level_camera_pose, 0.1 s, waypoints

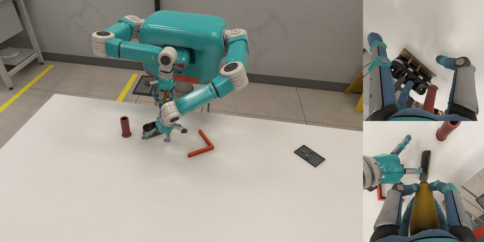R -72 695 972, -12 99 -3, 18 5 98, 28, tips 0 -19 123, 21 0 122, 0 22 122, -21 0 122. L -75 837 913, -22 89 41, 42 46 -78, 68, tips 0 41 121, 92 0 112, 0 -41 121, -96 0 109. Base. Camera 1649, 1 64 77, 100 -2 0
R482674493488599497518505598028t500500500i500500500m500500500r500500500 L481709478478589541542546422068t500500500i500500500m500500500r500500500 B500500500

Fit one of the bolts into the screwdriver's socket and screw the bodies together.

R482673493490599497521505598013t501525485i465499475m504466477r534499476 L481709478478589541542546422067t500499500i503500497
